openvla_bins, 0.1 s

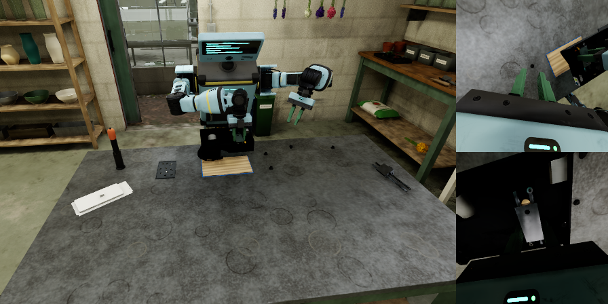R 55 -68 1315, 1 85 52, 99 -8 11, 37. L 300 -144 1234, -33 90 28, -84 -42 34, 24. Base. Camera 1593, 0 -84 -54

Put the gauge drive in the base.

127 127 127 128 128 128 1 128 128 128 128 128 128 56 128 128 128
